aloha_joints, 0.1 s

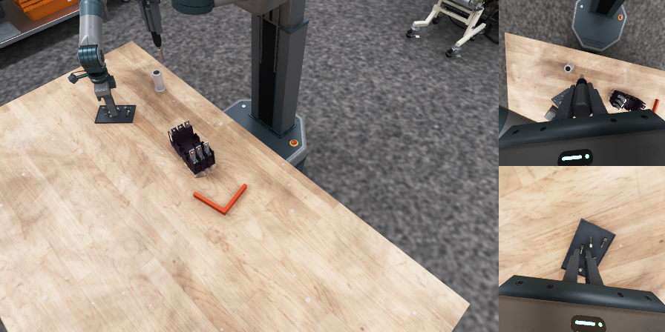R joints 72 25 -93 78 -104 76 83, 669 -146 34, 0 0 -100, -47 -88 1, 13. L joints 104 5 -92 110 102 -85 125, 443 -87 323, 0 1 -100, -36 93 1, 29. Torso joints 756. Base. Camera 1005 968 1083, -41 -42 -81, -72 70 0
[1.807, 0.090, -1.613, 1.921, 1.785, -1.479, 2.184, 0.23, 1.253, 0.435, -1.622, 1.354, -1.824, 1.335, 1.446, 0.10, 0.756, 0.000, 0.000, 0.000]

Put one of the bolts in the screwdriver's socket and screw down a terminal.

[1.808, 0.090, -1.612, 1.921, 1.786, -1.480, 2.184, 0.00, 1.238, 0.424, -1.640, 1.323, -1.826, 1.304, 1.460, 0.10, 0.756, 0.000, 0.000, 0.000]
